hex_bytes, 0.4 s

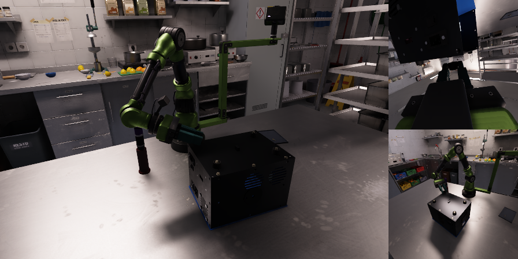R 2 312 613, 94 34 -7, 8 0 100, 24. Camera 524, -1 42 91, 100 3 0

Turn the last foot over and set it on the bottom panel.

87880B831800800800FF7
